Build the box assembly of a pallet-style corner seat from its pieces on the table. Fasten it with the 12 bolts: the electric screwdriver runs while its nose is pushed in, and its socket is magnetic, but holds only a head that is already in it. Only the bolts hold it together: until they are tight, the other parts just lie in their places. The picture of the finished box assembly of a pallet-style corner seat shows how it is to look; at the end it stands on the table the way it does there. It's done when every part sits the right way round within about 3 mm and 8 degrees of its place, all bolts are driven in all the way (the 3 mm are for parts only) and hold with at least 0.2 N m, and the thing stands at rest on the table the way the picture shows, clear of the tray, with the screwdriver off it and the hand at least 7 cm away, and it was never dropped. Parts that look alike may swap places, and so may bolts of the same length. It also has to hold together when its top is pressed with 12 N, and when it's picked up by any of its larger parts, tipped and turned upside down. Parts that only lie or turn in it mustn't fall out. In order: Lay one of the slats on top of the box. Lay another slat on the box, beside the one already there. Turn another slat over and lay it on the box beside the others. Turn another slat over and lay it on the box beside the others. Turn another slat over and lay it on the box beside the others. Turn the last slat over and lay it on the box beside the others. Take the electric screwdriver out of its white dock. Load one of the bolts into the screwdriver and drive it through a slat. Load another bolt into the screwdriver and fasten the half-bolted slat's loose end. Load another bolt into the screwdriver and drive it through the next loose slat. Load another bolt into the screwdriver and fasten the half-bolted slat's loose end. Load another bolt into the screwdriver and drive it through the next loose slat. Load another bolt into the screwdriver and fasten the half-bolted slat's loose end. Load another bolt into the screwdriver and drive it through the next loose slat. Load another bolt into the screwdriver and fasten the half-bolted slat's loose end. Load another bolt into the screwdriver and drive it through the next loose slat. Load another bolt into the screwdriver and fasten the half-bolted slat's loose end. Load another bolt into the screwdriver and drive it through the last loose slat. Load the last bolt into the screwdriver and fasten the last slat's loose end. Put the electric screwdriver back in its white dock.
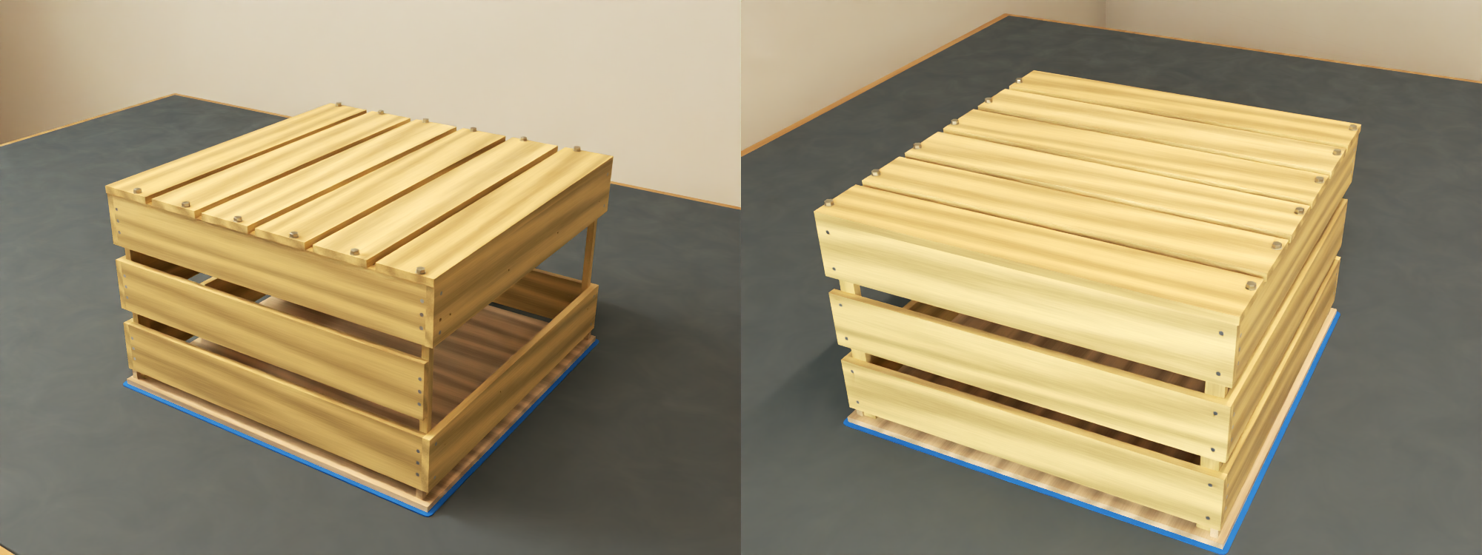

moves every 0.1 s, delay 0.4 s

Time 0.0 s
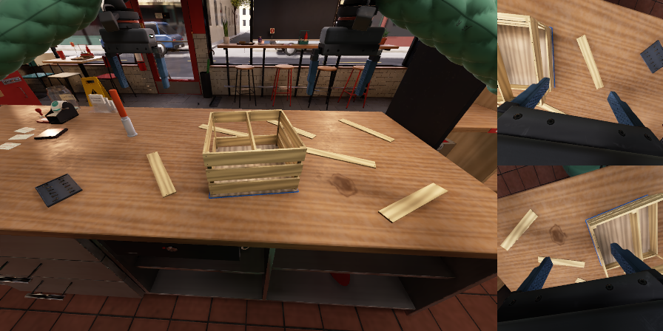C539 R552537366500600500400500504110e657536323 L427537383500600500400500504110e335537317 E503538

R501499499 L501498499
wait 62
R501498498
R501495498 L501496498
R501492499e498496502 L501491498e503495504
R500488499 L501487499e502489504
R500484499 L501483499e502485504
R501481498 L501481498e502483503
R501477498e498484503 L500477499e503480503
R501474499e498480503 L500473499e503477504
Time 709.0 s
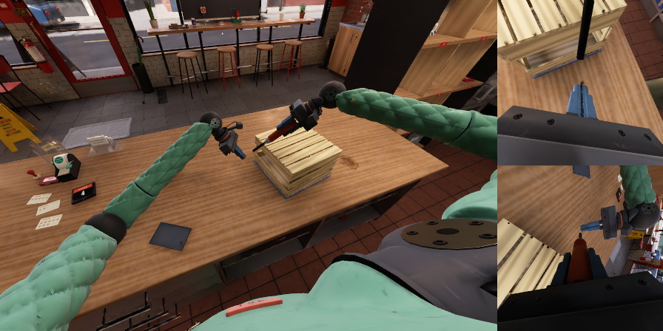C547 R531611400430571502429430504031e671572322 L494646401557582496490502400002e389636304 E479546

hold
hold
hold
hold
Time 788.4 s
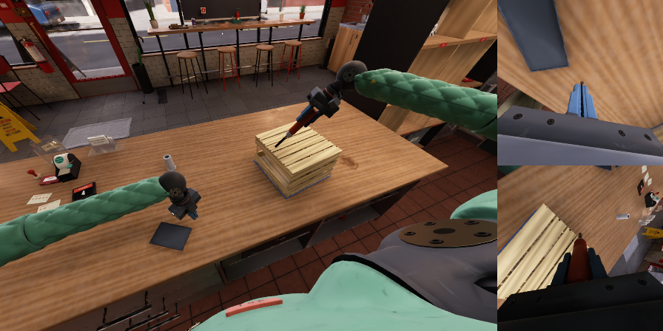C547 R550603404443582502418443503031e675563317 L444675340515599497546495589002e334609270 E479546

R485503495500500505500 L521486526488456495500
R486503495500500504500 L521487525487456495500
R488502496500500503500 L521486525486456495500
R490501497 L521486525486457495500
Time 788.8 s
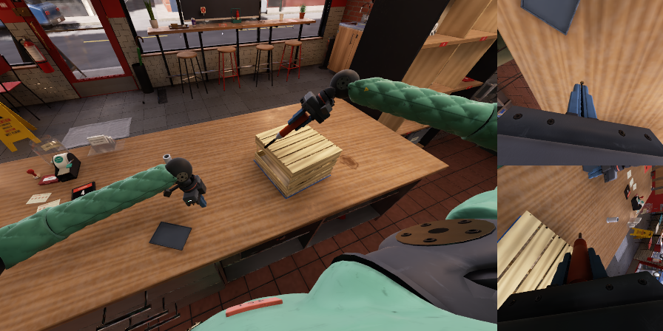C547 R542605402435576503424435503031e674567318 L452669350523597498491505599002e341616275 E479546

R493501498501500502500 L520486525485458496500e525511519
R493500497 L521487524484459496500
R495500497500500501500 L521487524483459495500
R497499498 L520487524482459495500
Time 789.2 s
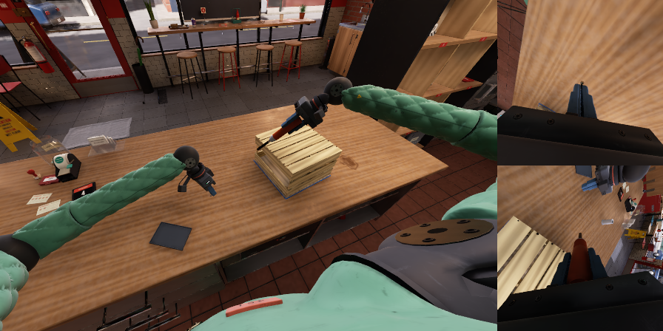C547 R535608400431572502428431504031e672572320 L463664362533594497428527564002e350623282 E479546

R498498499 L520486525481459496500
R498498498 L522486524480459496500
L522487523479460496500e530507519
R499498498 L522487524478460496500
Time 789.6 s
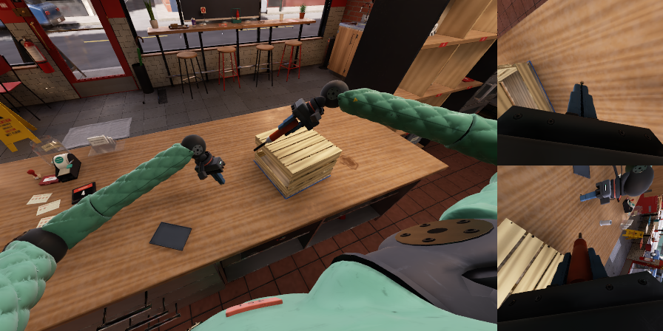C547 R532610400430571503429430503031e671574321 L472659374541591496409541504002e360628288 E479546

L522486524478462496500
L522487523478463496500
L521487522480467496500
L520488519483473497500
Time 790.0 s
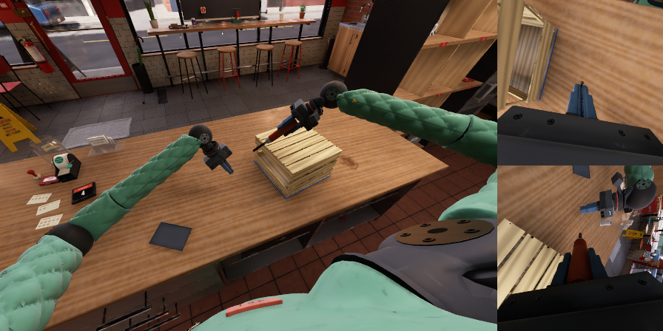C547 R532610400430571503429430504031e671575321 L481654385548588496429536440002e372632295 E479546

L517490515488481498500
L514491511493488499500
L509493507496494499500e513495511
L506495502
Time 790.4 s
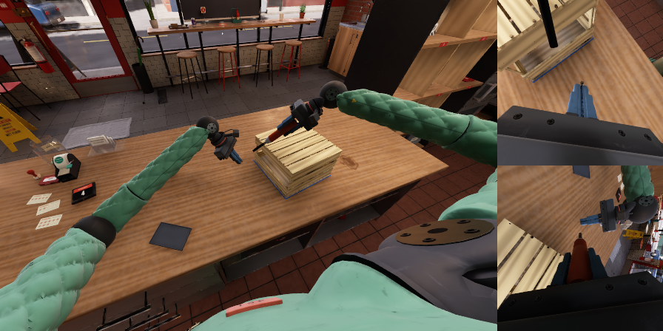C547 R531610400430571503429430504031e671576321 L491648396555583496473513404002e384635301 E479546

L502497500
hold
hold
hold
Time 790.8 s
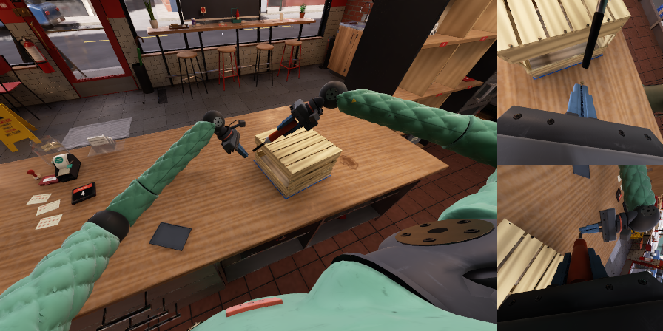C547 R531610399430571503429430504031e670575321 L497645402558581496493500400002e390634306 E479546

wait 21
L500498499
L502495499
L505492499
L506490498
L506491497
